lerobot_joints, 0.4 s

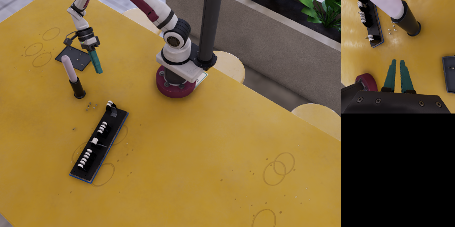R joints 71 44 104 7 72 78, 190 -260 826, 25 52 -82, -8 -83 -55, 11. Camera 673 495 1875, -41 -32 -85, -62 79 0
{"j1.pos": 71.5, "j2.pos": 43.9, "j3.pos": 103.5, "j4.pos": 6.5, "j5.pos": 72.5, "j6.pos": 78.2, "grip.pos": 14}

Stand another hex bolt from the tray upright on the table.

{"j1.pos": 68.7, "j2.pos": 43.7, "j3.pos": 94.2, "j4.pos": -7.4, "j5.pos": 65.7, "j6.pos": 111.9, "grip.pos": 14}
